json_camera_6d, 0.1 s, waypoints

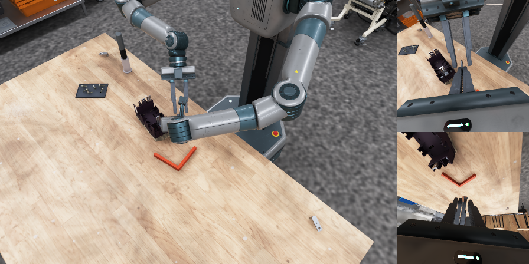R -70 -87 1151, 5 98 20, 100 -5 4, 32. L -69 -58 1149, -5 -20 98, 100 -5 4, 4. Base. Camera 1083, 0 -59 -81
{"right": {"position": [-0.070, -0.087, 1.151], "rotation": [-0.045, -0.198, 0.979, 0.998, -0.054, 0.035], "gripper": 0.032}, "left": {"position": [-0.069, -0.058, 1.149], "rotation": [-0.045, -0.978, -0.206, 0.998, -0.054, 0.043], "gripper": 0.004}, "base": [0.000, 0.000, 0.000]}

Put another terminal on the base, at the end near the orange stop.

{"right": {"position": [-0.070, -0.087, 1.150], "rotation": [-0.053, -0.206, 0.977, 0.997, -0.061, 0.041], "gripper": 0.000}, "left": {"position": [-0.069, -0.058, 1.149], "rotation": [-0.045, -0.978, -0.206, 0.998, -0.055, 0.042], "gripper": 0.000}, "base": [-0.001, 0.001, 0.000]}
